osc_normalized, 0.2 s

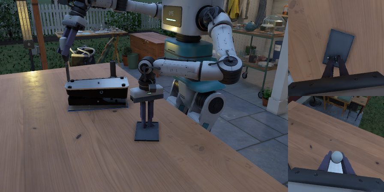R 697 20 1050, 47 18 -86, 36 -93 0, 37. L 410 315 775, 0 0 -100, 100 2 0, 17. Base. Camera 754 1157 1282, -34 -86 -38, -93 37 0

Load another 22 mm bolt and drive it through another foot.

[0.000, 0.000, 0.000, 0.000, 0.000, 0.000, 1.00, 0.000, 0.000, 0.000, 0.000, 0.000, 0.000, 1.00, 0.000, 0.000, 0.000]
